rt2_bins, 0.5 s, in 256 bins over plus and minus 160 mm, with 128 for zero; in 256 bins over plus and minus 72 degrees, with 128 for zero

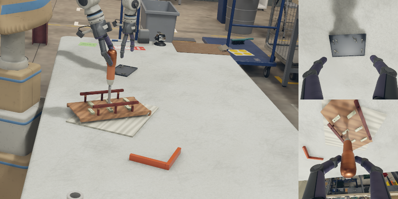R 494 -165 222, 39 9 -92, -14 99 4, 29, tips 0 -24 145, 0 22 146. L 389 385 100, 0 0 -100, 6 100 0, 114, tips 0 66 146, 0 -65 147. Base. Camera 1027 -1787 739, -21 91 -36, 96 26 9

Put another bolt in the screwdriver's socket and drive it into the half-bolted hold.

0 129 128 127 128 128 128 226 128 128 128 128 128 128 128 128 128 128 128 128 24 128 128 128 128 128 128 128 128 128
